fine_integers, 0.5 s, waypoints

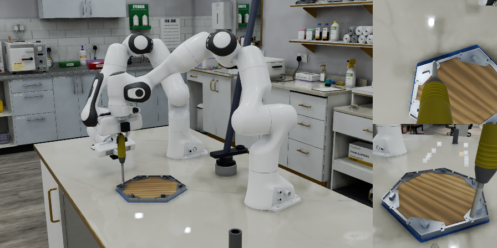R 429 -212 106, -20 94 -26, 98 21 0, 2. L 478 -76 213, 0 -1 -100, -98 -21 0, 34. Camera 1062 1659 707, -45 -86 -23, -89 46 -2
42940,-21176,10565,-12153,-15125,-9396,166,47801,-7625,21284,24380,-19722,98,3364

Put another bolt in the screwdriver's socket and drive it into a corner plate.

42938,-21179,10568,-12150,-15122,-9397,28,47804,-7624,20458,24388,-19713,99,2711
